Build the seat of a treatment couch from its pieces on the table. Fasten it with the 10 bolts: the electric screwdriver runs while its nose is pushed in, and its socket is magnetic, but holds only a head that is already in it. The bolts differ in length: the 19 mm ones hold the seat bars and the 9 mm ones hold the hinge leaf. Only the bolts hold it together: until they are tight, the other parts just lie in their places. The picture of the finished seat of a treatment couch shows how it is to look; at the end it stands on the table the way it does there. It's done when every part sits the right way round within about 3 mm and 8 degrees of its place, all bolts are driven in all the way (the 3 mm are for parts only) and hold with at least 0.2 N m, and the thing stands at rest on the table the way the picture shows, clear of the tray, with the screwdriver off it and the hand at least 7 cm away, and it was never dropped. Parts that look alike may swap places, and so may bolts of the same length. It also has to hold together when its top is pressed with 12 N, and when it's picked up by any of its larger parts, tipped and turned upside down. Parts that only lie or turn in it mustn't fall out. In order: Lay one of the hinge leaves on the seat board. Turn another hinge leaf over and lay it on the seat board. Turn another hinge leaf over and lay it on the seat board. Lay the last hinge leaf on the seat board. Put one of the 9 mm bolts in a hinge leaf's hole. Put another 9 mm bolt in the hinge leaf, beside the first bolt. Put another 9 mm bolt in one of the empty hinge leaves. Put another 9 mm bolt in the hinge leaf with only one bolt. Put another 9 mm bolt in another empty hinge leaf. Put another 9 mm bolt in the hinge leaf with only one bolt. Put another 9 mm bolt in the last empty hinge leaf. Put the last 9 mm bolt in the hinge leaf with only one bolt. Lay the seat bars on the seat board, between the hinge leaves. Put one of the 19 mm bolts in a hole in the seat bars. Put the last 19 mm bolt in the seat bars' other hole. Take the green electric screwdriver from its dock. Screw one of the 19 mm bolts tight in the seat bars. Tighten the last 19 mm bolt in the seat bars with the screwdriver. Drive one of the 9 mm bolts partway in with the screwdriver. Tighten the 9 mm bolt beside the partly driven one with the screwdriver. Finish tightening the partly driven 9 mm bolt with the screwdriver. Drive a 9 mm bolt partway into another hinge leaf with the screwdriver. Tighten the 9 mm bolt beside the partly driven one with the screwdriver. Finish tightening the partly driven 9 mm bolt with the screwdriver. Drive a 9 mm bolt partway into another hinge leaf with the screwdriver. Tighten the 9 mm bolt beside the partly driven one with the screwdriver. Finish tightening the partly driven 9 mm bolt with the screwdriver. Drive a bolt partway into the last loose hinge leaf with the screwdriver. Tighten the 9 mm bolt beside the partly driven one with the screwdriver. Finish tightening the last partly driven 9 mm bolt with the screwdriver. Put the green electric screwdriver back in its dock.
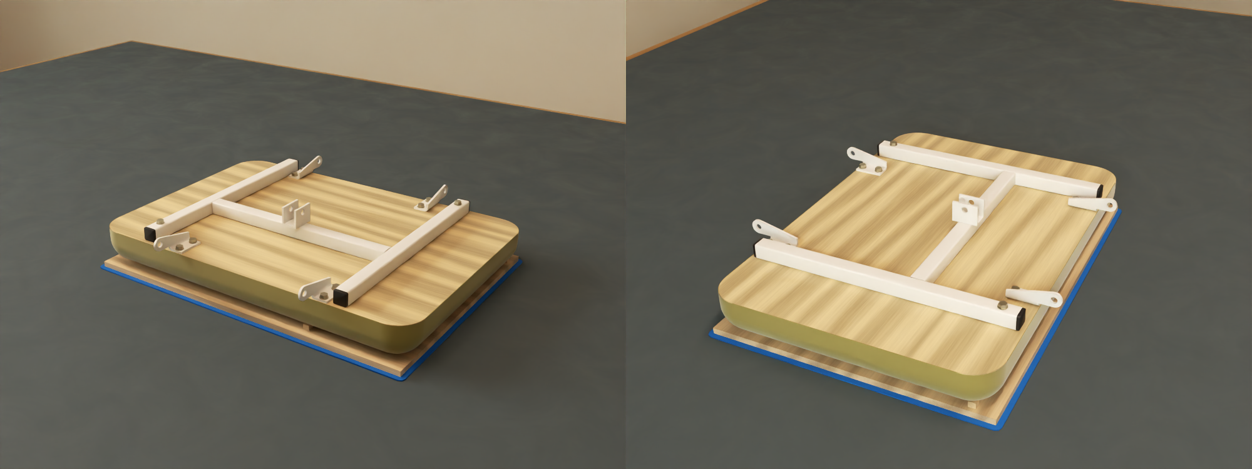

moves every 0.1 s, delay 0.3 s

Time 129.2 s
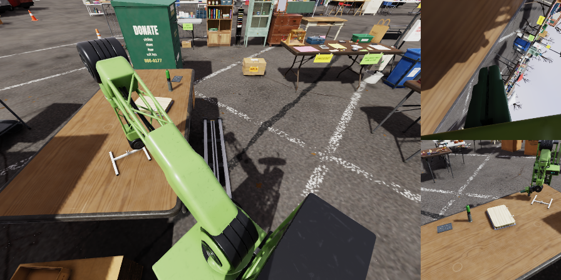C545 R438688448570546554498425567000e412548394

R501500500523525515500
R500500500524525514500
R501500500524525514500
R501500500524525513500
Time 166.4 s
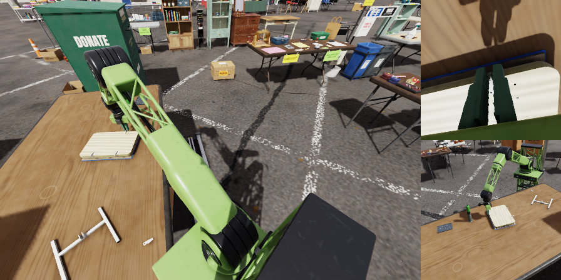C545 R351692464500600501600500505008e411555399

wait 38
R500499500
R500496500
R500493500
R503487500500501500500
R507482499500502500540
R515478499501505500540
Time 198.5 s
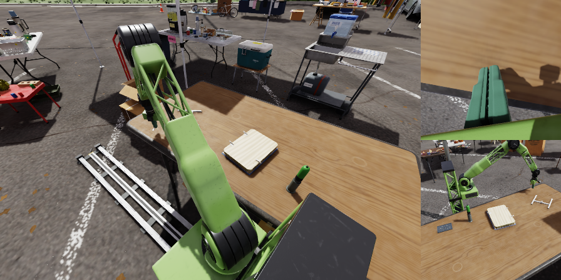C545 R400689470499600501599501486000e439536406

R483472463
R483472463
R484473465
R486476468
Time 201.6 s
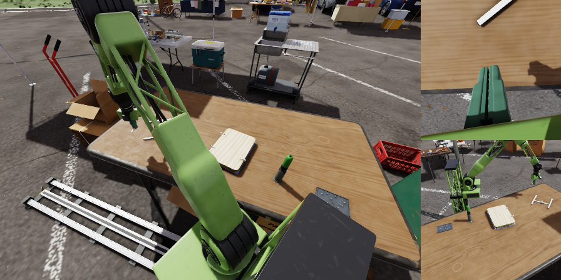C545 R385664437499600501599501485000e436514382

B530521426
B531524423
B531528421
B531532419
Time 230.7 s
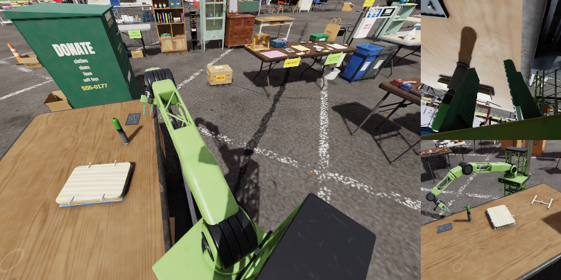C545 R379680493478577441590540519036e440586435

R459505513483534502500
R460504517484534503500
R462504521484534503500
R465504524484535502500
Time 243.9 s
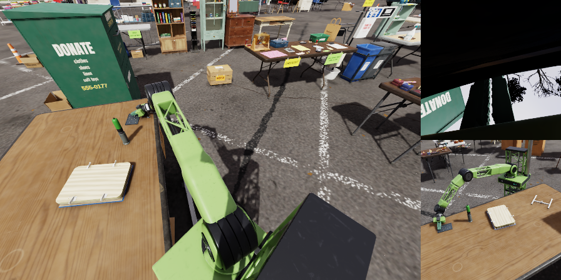C545 R333696522409541506494500400006e435603437

R503475477500499493500
R504473469500499491500
R506473463500499489500
R507472460500498488500
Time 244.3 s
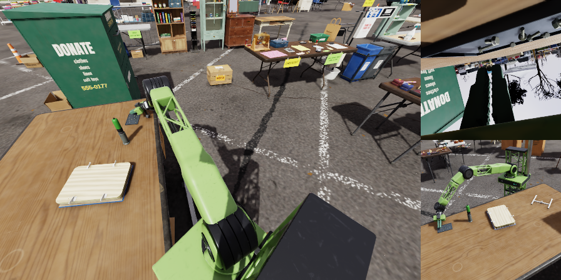C545 R333690519410544505494501400006e435594434

R507472458500498487500
R507472459500498487500
R507472459500498487500
R507472459500498487500
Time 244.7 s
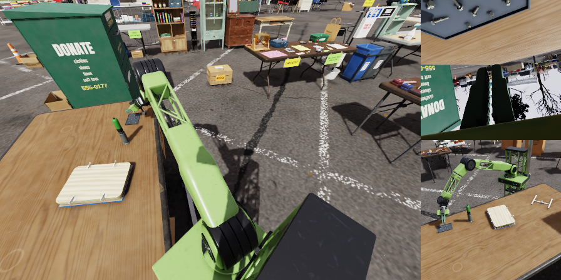C545 R336676502419558505496502400006e433564422

R508472460500499487500
R508471460500499487500
R507472460499498487500
R507471460499498487500
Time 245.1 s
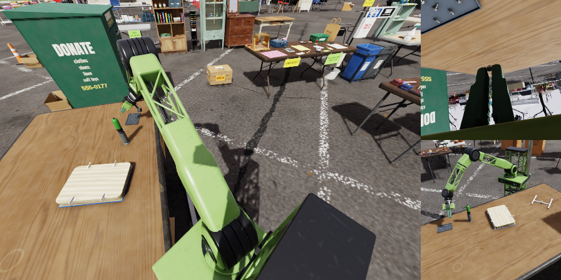C545 R339664485430572504498503400006e433543408

R507471460500499487500
R508472458500499487500
R508476456500498487500
R509483455500498486500
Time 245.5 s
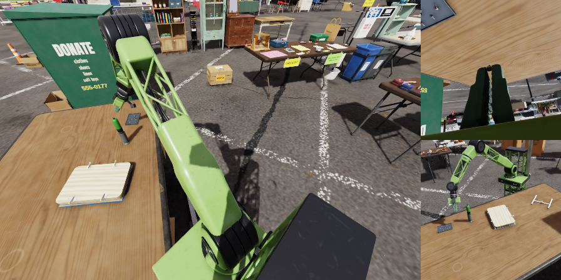C545 R342654470442582502501503400006e433530397

R509490452500499485500
R509499451500499485500
R510505452500498485500
R510515455500498486500
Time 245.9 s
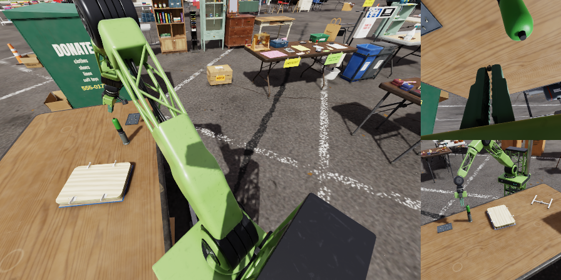C545 R346643449461592502503504400006e432514378

R508523458500499487500
R508530461500499488500
R509533463500499488500
R509535464500499489500
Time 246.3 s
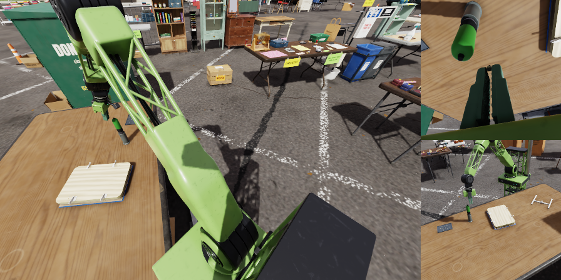C545 R350645431477597502506504400006e429510369

R508536464500499489500
R507537464500499489500
R506536464500499489500
R507534465500499489500
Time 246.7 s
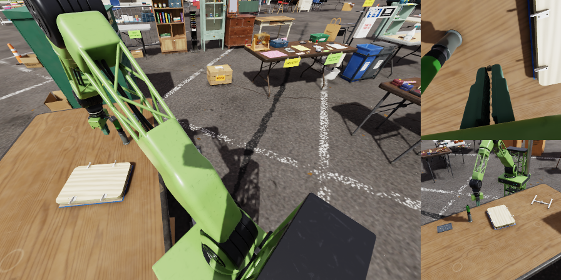C545 R354661413496600503508503400006e418514363

R507532467500499490500
R506527472500499492500
R504521478500499494500
R502512487500500496500
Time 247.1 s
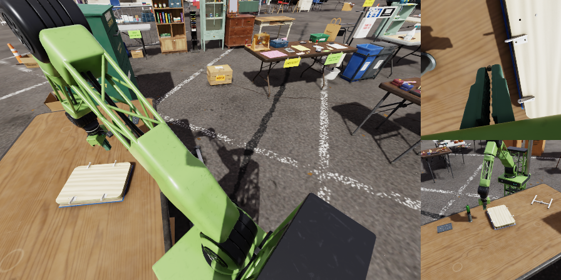C545 R357676398512599503510502401006e407521358

R502506494
R501502498499500499500
hold
hold
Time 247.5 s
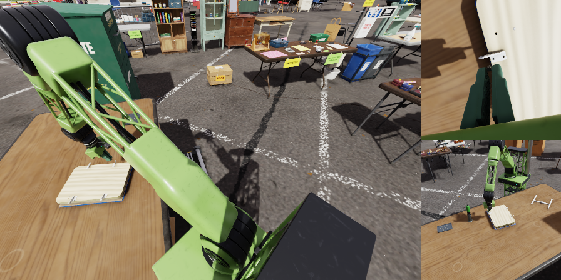C545 R359684390520598503511501401006e401525356

hold
hold
hold
hold
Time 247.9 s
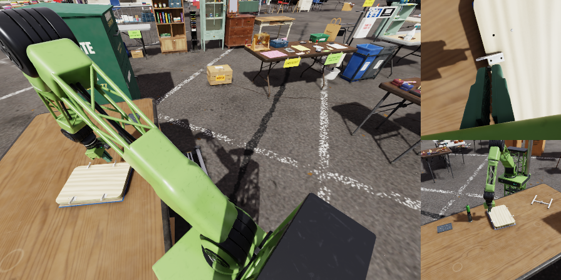C545 R359684390520598503511500401006e401525356

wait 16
R500501500
R500502500
R500505500
R500509499
R500512499
R500511500
R500508500
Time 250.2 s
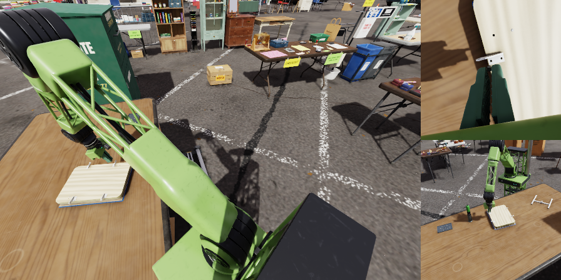C545 R359685390520598503511500401006e401526356

R500506500
R500504500
R501504500
hold
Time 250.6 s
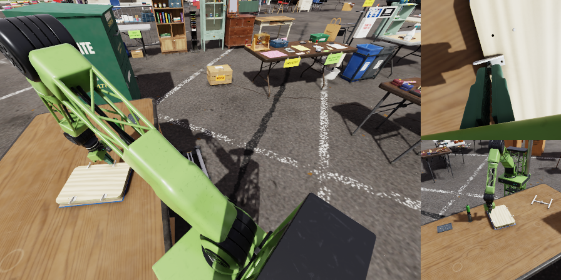C545 R359689390520598503511500401006e398529358

R500501500
hold
hold
hold
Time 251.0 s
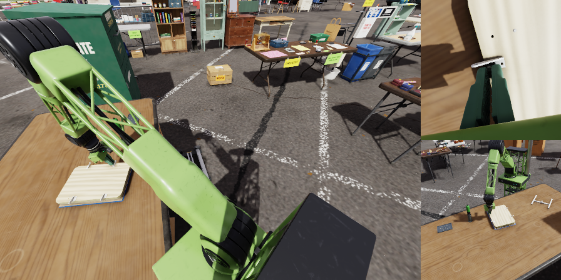C545 R359691390520598503511500401006e398530358

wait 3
R500501500
R500502500
R500503500
R500503500
hold
hold
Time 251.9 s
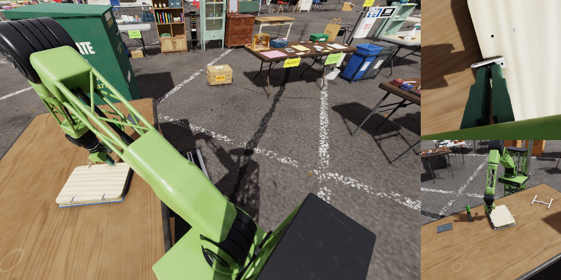C545 R359692390520598503511500401006e398531358

R500502500
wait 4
R499502500500500500514
R499502500500500500504
hold
hold
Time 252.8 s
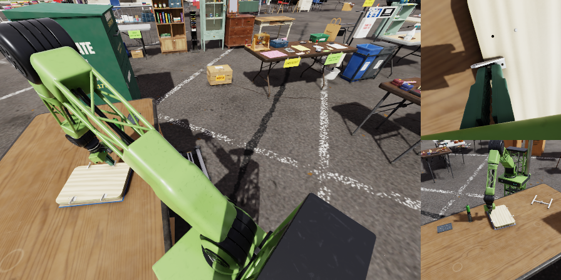C545 R359692390520598503511500401009e397531358

R501500500
R501498501
R501496501
R500492501
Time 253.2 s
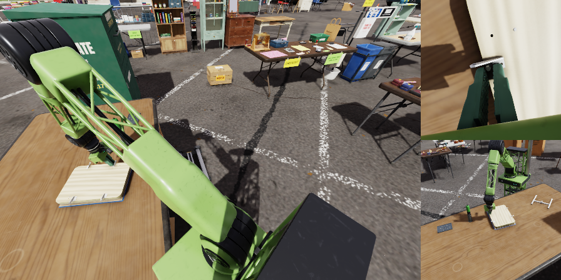C545 R359692390520598503511500401009e397531358

R500489500500500500526
R500487500
R500488499
R500492500
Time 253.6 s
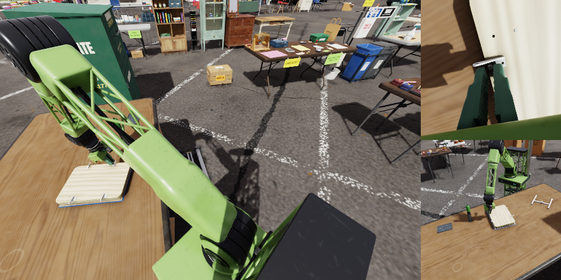C545 R359689390520598503511501401014e399529357

R500496500
hold
hold
hold
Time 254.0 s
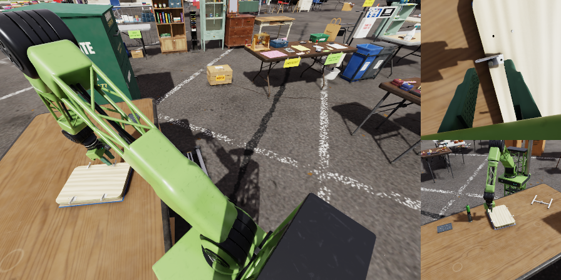C545 R359685390520598503511500401036e400526356

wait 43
R500499501
R499497502500500501500
R498492506501500503500
R497486512501500504500
R496478519500501506500
R495471526500502509500
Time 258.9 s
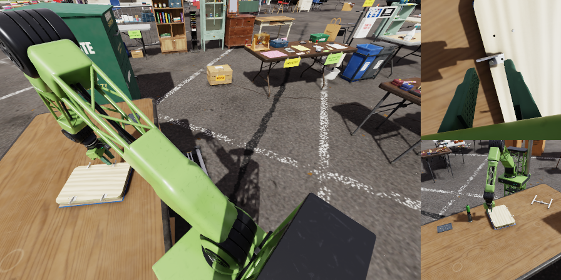C545 R359684390519598503511501401036e402525356

R494464530500502511500
R492462531500501511500
R491462532500501511500
R492461533500502511500
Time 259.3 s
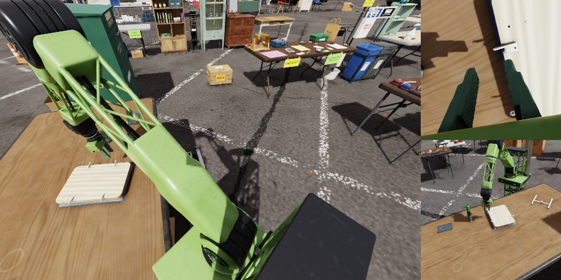C545 R357674399509600503509502400036e411518359

R492461533500502511500
R492464533500502511500
R491468535501502513500
R490473539501502514500
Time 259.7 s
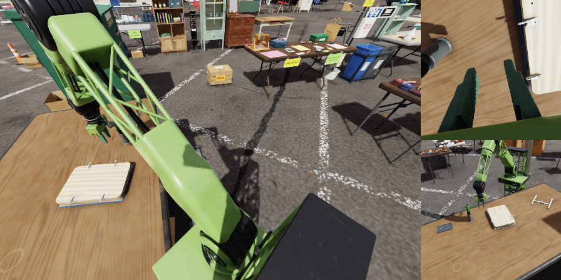C545 R353657413493600503506503400036e423511362

R490482542500502515500
R488489546500502516500
R489494549500503517500
R488498550501503517500
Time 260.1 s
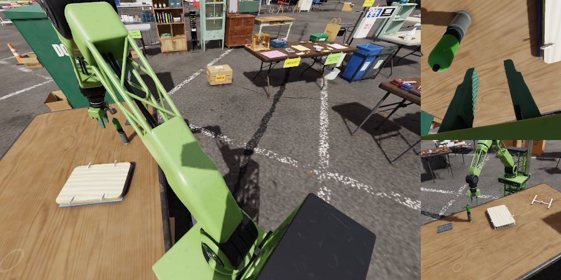C545 R349644429474597504503505400036e431509368

R489503549501503517500
R489508546501502517500
R490515544500502516500
R491523540500502515500
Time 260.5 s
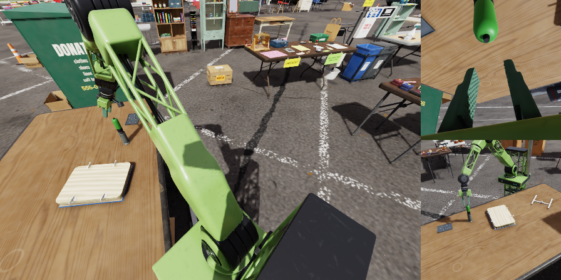C545 R344642449452588505498505400036e434515381

R492529537501502514500
R493533535501502513500
R492535534500502512500
R492537533500502512500
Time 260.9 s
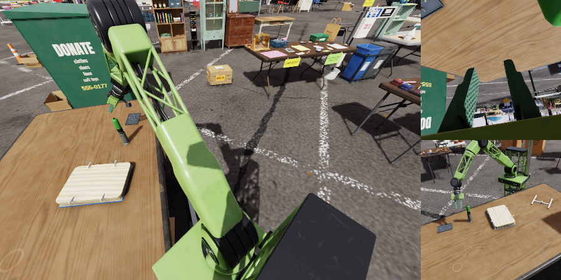C545 R340649467435575507494504400036e435528396

R492537532500502512500
R493537532500502512500
R493538533500502512500
R493537531501502511500
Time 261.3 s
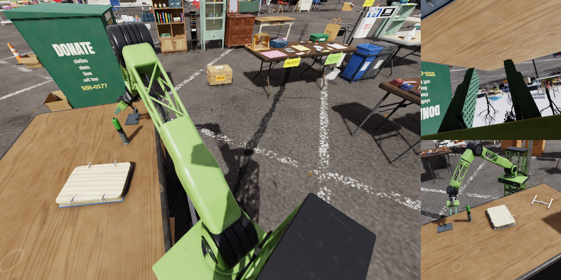C545 R337663482423563509491503400036e433546410

R494536528501502510500
R495532524500501510500
R496527518500501507500
R497521511500501505500
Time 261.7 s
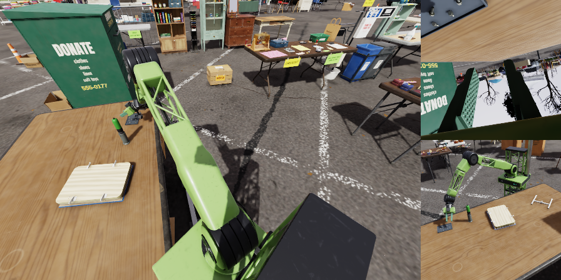C545 R334678496414550511488502401036e432567422

R498511505
R500507503
R500501500
hold
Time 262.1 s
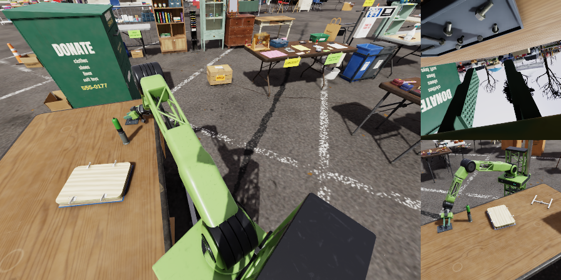C545 R333689503410542512487500401036e431580427

hold
hold
hold
hold
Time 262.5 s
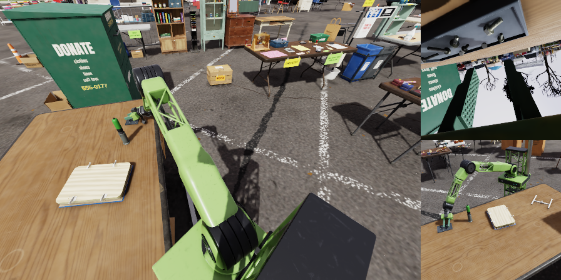C545 R333689503410541512487500401036e431580428

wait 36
R500501500
R500502500
R500504500500500500475
R500506500
R500508500500501500500
R500509500
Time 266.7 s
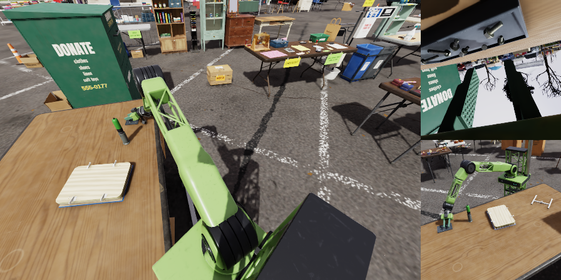C545 R332690503410541512487500401032e431581428

R500509500
R500508500
R500506500
R500505500
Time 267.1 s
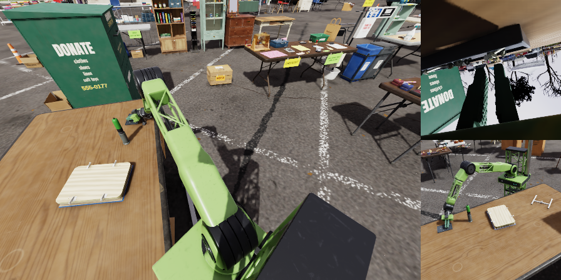C545 R333694503410542513486500401011e430584428

R500504500
R500502500
R500501500
hold
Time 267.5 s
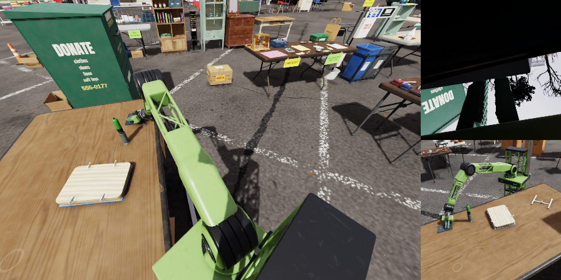C545 R333696503410541513486500401011e430585429

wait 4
R500501500500500500495
R500501500500500500495
R500501500500500500491
hold
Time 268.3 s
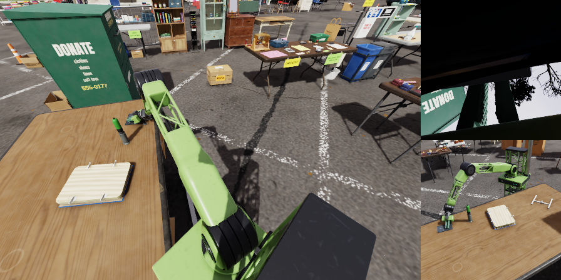C545 R333696503410541513486500401011e430585429

hold
hold
hold
hold
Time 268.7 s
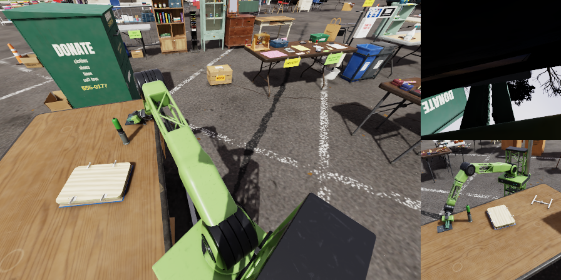C545 R332696503410541513486500401006e430585429

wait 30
R500500500
R500497500
R500493500
R501486497500500499500
R502480493501499498500
R502472487501497495500
R503469480501497493500
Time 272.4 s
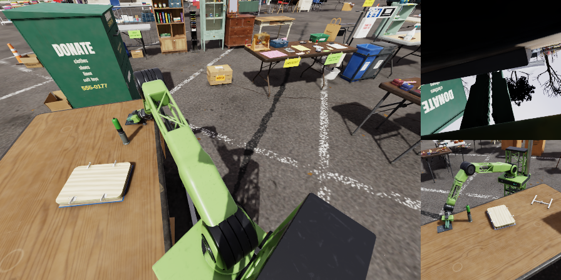C545 R333694502410542513486500401006e430583428

R504464473502496492500
R505463469502495490500
R505463468502494489500
R506463468503494489500
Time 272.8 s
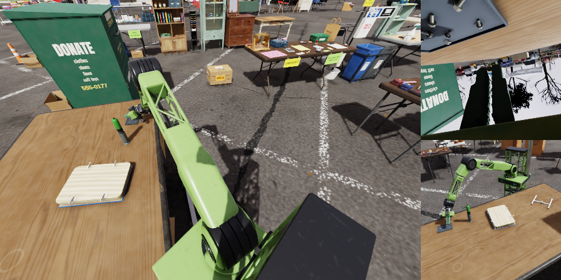C545 R334680495413549511490504401006e431566421

R507463469503495489500
R507462468502495489500
R506464466502494489500
R507466464502494488500
